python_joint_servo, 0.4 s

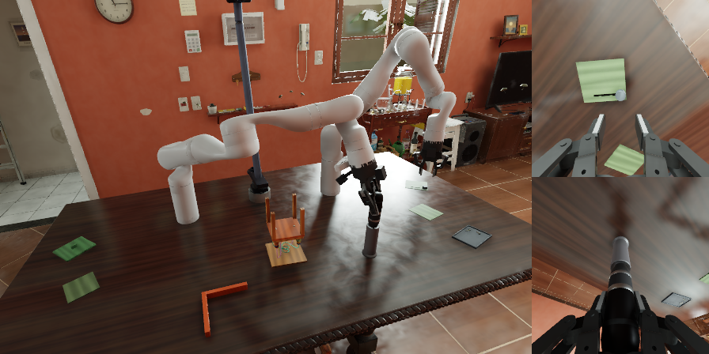R joints 32 71 -86 57 88 83 132, 494 252 190, 28 24 -93, -65 76 0, 36. L joints -43 36 42 110 -35 48 -30, 205 729 100, 4 0 -100, 71 71 3, 42. Camera 1140 -254 665, -87 22 -43, 27 96 -5
right.servo_j([0.551, 1.235, -1.503, 0.987, 1.536, 1.447, 2.296])
right.gripper.move(0.036)
left.servo_j([-0.753, 0.621, 0.733, 1.915, -0.609, 0.831, -0.530])
left.gripper.move(0.042)

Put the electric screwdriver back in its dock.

right.servo_j([0.554, 1.233, -1.503, 0.981, 1.533, 1.453, 2.300])
right.gripper.move(0.000)
left.servo_j([-0.779, 0.684, 0.714, 1.927, -0.675, 0.754, -0.544])
